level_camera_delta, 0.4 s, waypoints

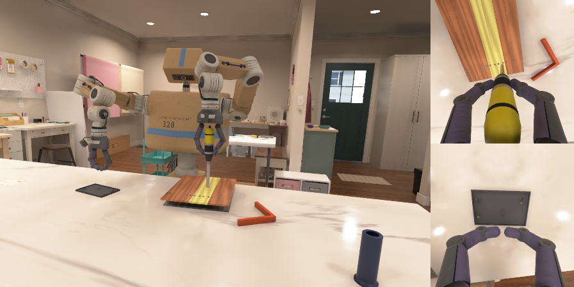R -466 297 1040, -1 100 -1, -90 -1 44, 6, tips 0 -11 130, 0 11 130. L -16 170 894, 0 100 0, 94 -1 -33, 25, tips 0 21 146, 0 -21 146. Base. Camera 378, 1 16 99, 100 -4 0

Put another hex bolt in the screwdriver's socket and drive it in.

R500559501491509504501t500500500i500500500 L500499500500500500486t500476490i500533484
